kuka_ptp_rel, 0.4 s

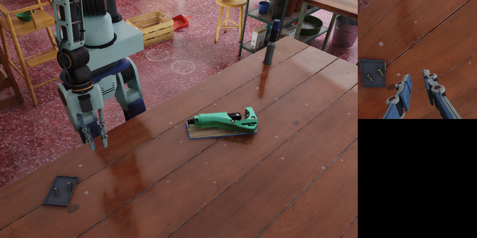R joints 30 30 -9 140 -60 -13 -133, 351 -213 147, 30 -8 -95, 39 92 4, 26. Torso joints 440. Base. Camera 1043 -471 880, -56 49 -68, 66 75 0

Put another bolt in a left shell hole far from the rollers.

PTP_REL {A1 5.53, A2 11.11, A3 -11.26, A4 -3.04, A5 2.83, A6 -20.08, A7 -15.64}
